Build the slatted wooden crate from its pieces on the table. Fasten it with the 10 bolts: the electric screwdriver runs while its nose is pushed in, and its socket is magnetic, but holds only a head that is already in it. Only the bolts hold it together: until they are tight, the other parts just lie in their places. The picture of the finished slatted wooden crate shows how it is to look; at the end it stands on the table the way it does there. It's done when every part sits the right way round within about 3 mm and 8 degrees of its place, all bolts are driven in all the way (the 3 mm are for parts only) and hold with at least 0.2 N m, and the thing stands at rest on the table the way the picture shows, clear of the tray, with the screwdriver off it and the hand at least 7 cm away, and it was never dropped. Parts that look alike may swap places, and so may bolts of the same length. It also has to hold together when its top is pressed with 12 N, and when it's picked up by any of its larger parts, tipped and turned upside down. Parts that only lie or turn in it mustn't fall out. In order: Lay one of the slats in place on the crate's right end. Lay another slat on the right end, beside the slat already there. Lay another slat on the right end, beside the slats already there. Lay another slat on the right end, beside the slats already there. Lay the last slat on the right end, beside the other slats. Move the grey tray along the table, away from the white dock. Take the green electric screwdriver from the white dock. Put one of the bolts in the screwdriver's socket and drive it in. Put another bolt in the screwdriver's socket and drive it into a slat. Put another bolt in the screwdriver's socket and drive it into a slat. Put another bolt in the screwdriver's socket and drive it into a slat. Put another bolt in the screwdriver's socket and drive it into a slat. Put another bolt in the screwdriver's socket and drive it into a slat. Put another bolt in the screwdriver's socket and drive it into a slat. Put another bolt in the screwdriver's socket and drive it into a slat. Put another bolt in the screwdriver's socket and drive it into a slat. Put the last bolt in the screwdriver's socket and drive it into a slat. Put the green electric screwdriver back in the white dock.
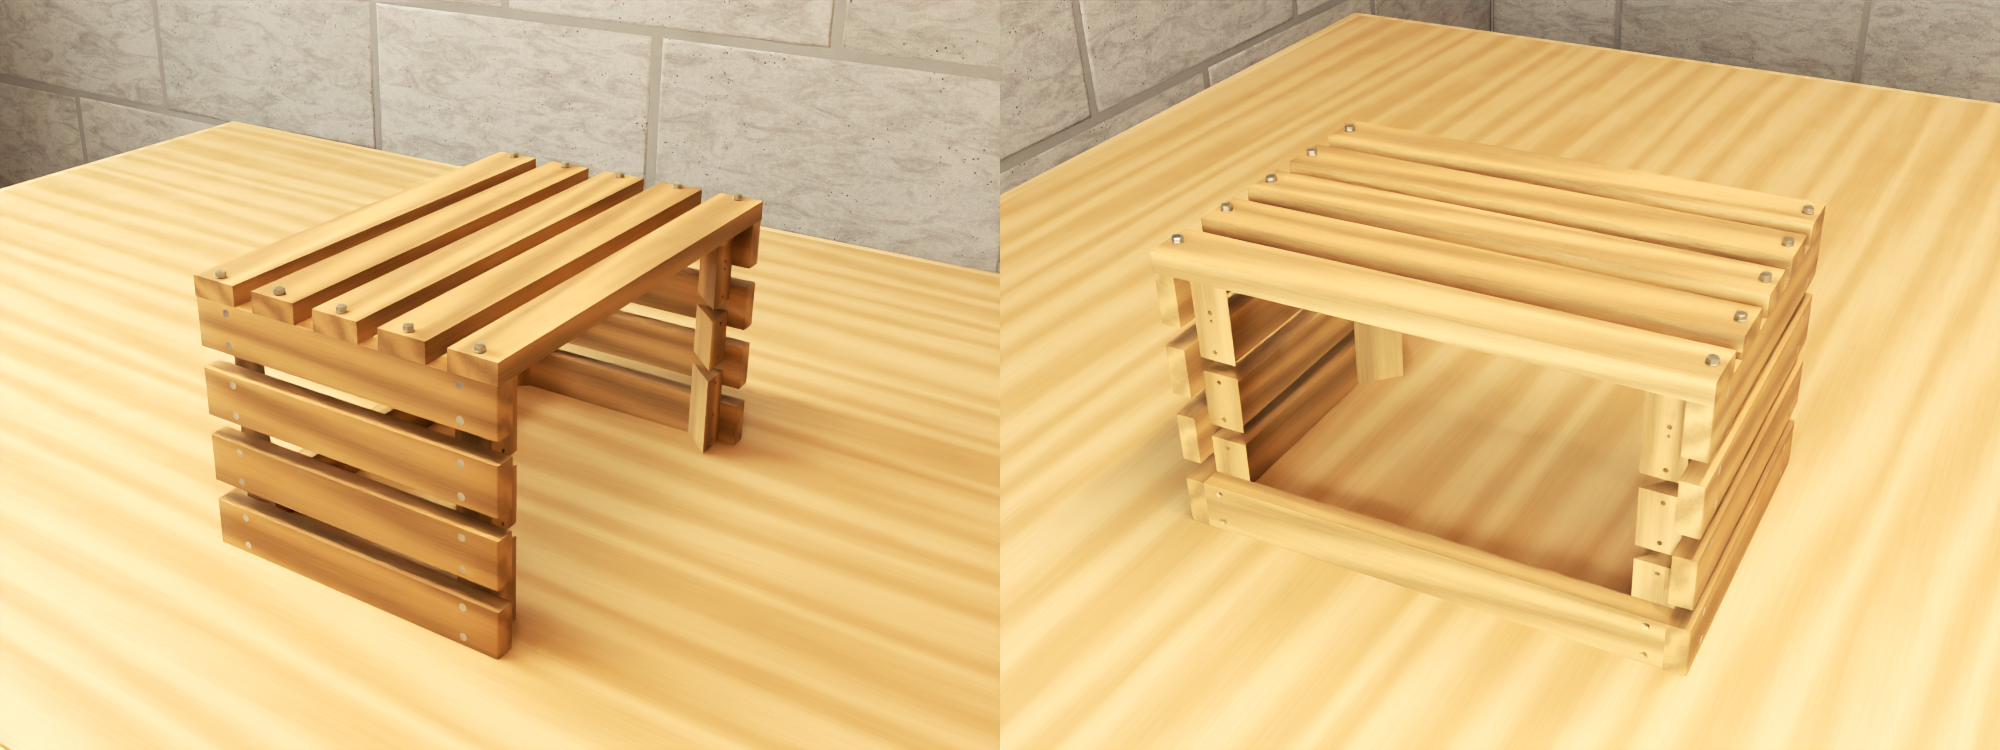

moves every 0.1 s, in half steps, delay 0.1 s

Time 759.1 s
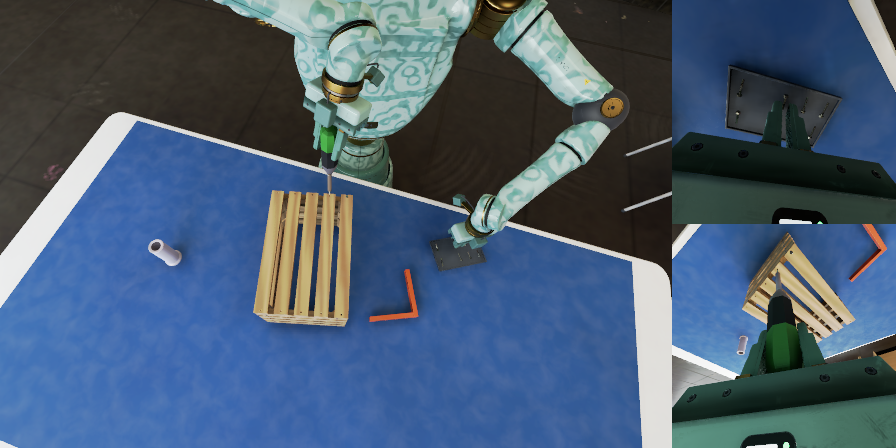C566 R499630347483596478581501441034e443554374 L597720334500600501596499529007e642624372

R499496502500500500500
hold
R499498502
hold
hold
hold
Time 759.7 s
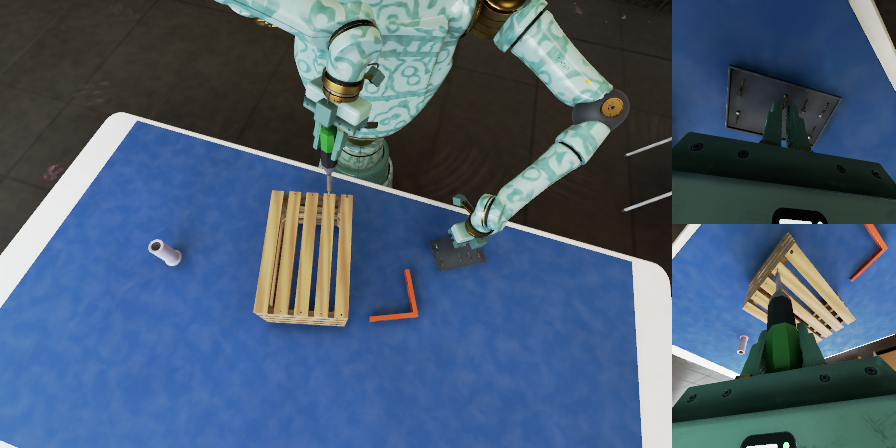C566 R499630347482596478581501441034e443554374 L597720334500600501596499529007e642624372

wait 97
R502500501
R502504501
R500506500
R499508502
R501508503
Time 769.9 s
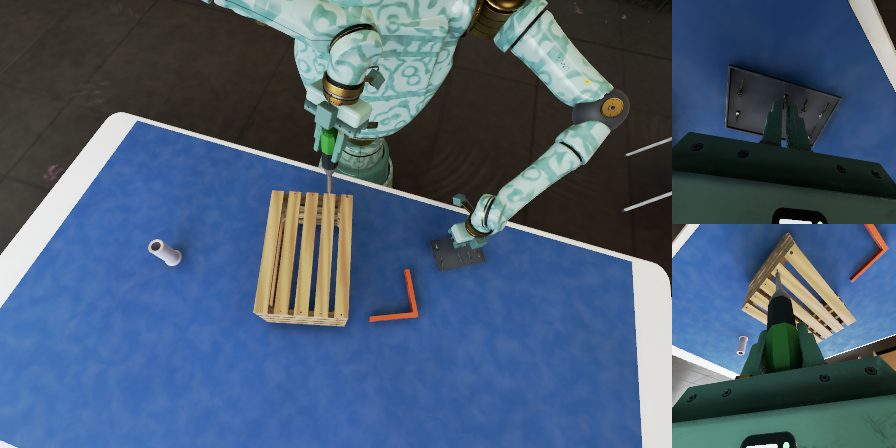C566 R499632347482596477581501441034e443554373 L597720334500600501596499529007e642624372

R501504503
hold
hold
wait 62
R499498502 L500502500
R499502502 L500506500
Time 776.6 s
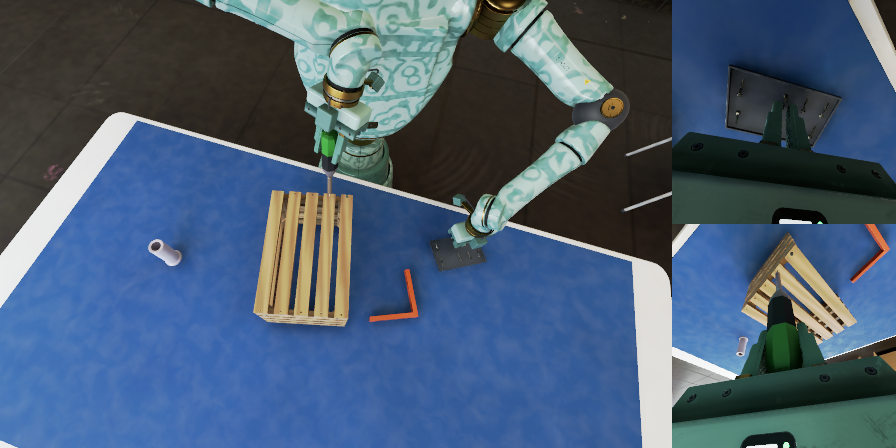C566 R499633347482596477581501441034e444555373 L597721334500600501596499529007e642625372

R499506502 L500512500
R501506503 L500514500
R501508503 L500514500501498498500
R501508503 L500512500
R499506502 L499508502
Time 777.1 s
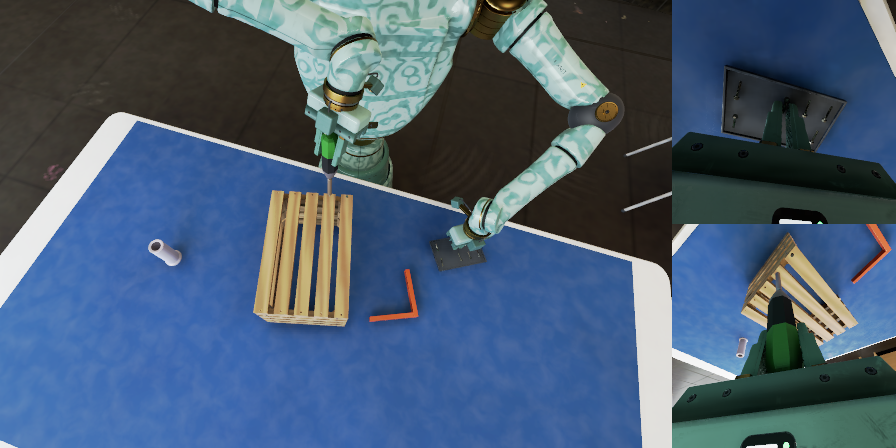C566 R499636347482596477581501441034e444556371 L597724333501600501596499529007e641627372

R499506502 L502504501500500500493
R499508502
R500508500
R500506500
R500506500
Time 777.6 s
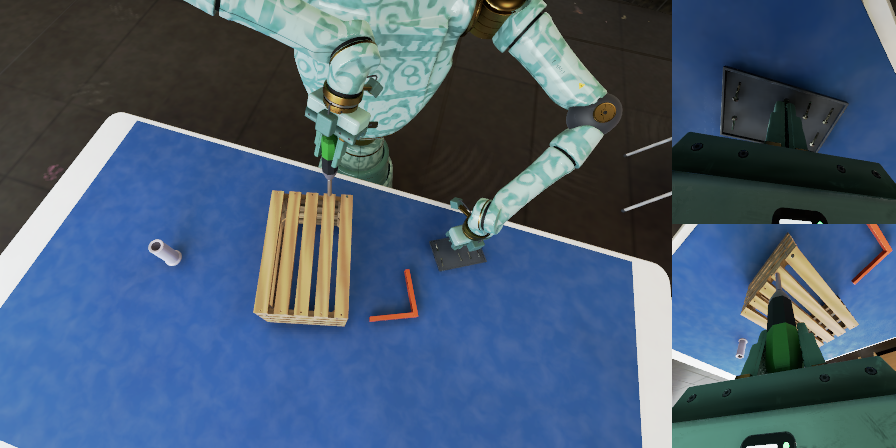C566 R499637347482596477581501441034e444556371 L597724333501600501596499529001e641627372

hold
L502502501500500500500
L502500501
L502494501
R500506500 L499482502
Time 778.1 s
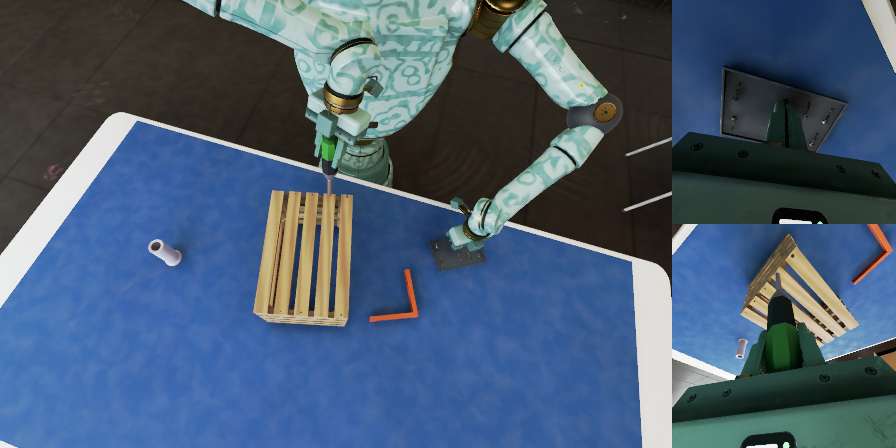C566 R499637347482596477581501441034e445556371 L597724333501600501596499529001e641627372

L497468501500498500500
L497464501504492501500
L496464499509482503500
L492468499515474506500
L490470498516470508500
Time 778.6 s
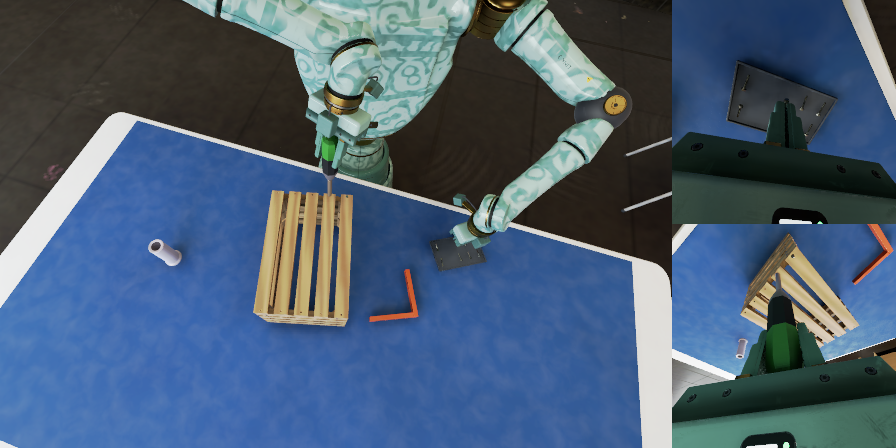C566 R499637347482596477581502441034e445557371 L596715333498600507591499541001e642623372

L487470500516468508500
L487470500516466508500
L487468500515466510500
R498506499 L487470500513468511500
L487470500512468513500
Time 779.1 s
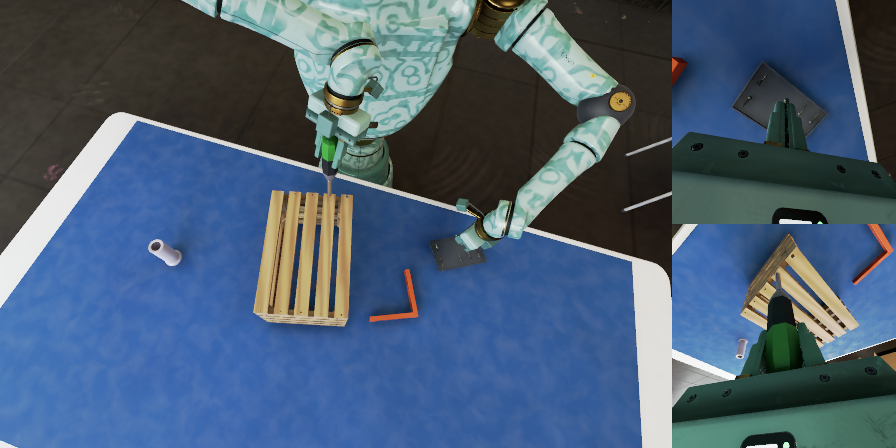C566 R499637347482596478581502441034e445557371 L592707333485597519575499566001e643621372

R499506502 L488468498512466513500
L488470498512466513500
L486470497512468515500
L487470495511468517500
R498506499 L488470493509466516500e514494514
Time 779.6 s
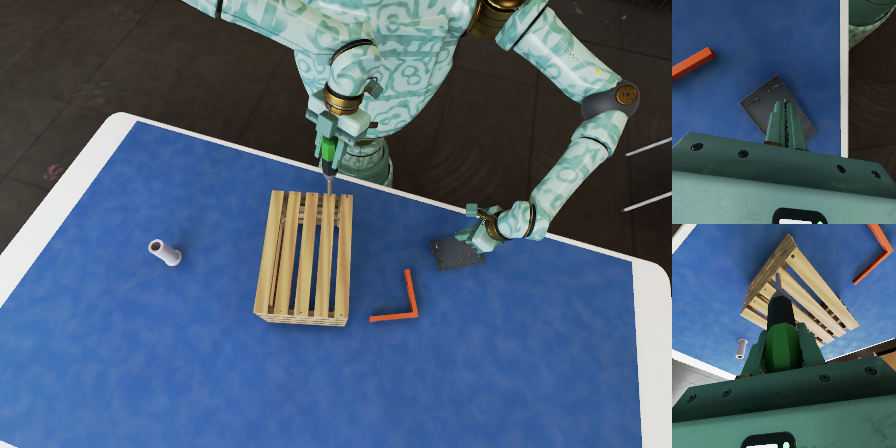C566 R499638347482596477581501441034e445557371 L589698332466592522551498586001e646621375

L485468494509466516500
L485468494506468517500
L487468495506468517500
L488468493504468518500
L486468493504466518500
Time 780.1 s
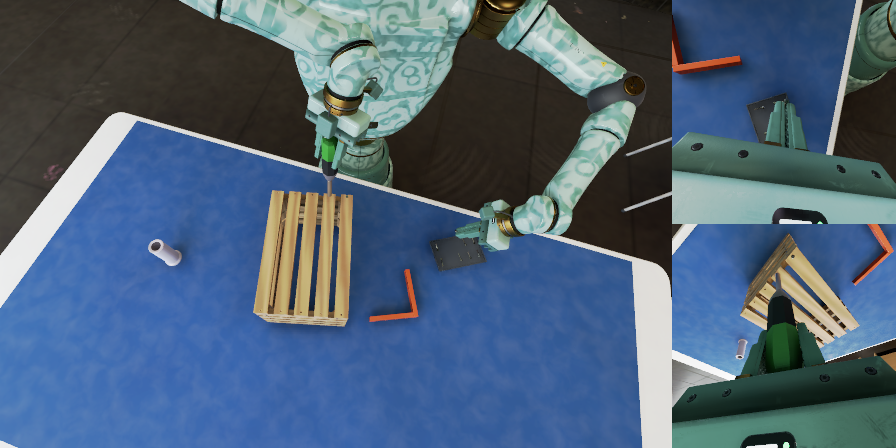C566 R499638347482596477581501441034e445557371 L585690330447584514523498597001e651620381

L488468491502466518500
L488468491502466518500
L486468491501468520500
R499506502 L488472491500472517500
L492476493499476515500
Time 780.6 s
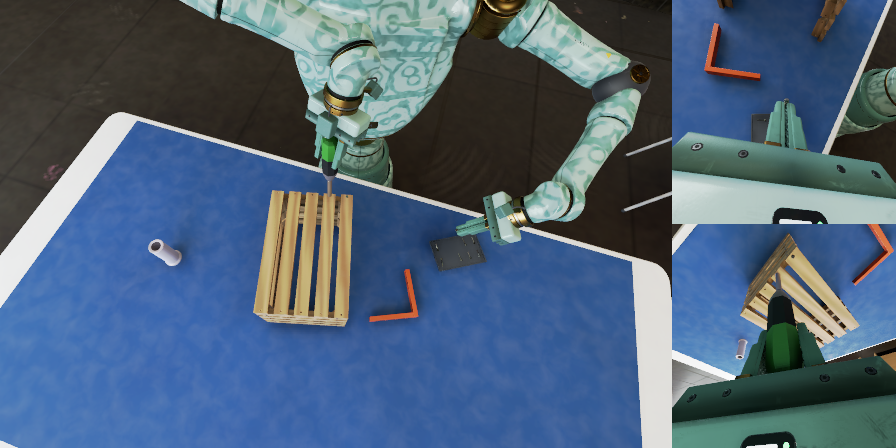C566 R499638347482596477581501441034e445557371 L581681327433574497493498600001e655620388

L495482496499484508500
L498492499499494504500
R498506499
hold
hold
